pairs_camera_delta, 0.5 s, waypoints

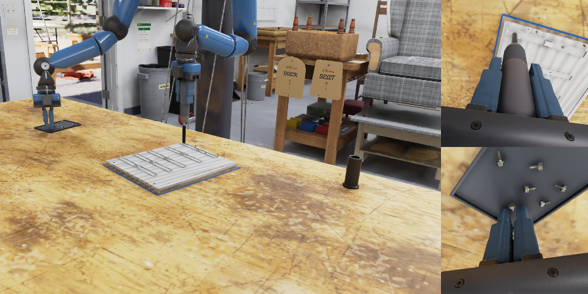R -652 -79 1592, 5 100 8, 93 -7 37, 8. L -121 -163 1416, -5 95 31, 76 24 -60, 31. Base. Camera 1244, 5 -95 -32

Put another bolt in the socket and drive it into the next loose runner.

R: position x=+0 y=+1 z=+0 rotation rx=+0.0 ry=+0.1 rz=+0.0 grip=-8 | L: position x=+0 y=+2 z=+1 rotation rx=+0.2 ry=+0.0 rz=-0.1 grip=-31 | base forward=+0 left=+0 turn_left=+0.0
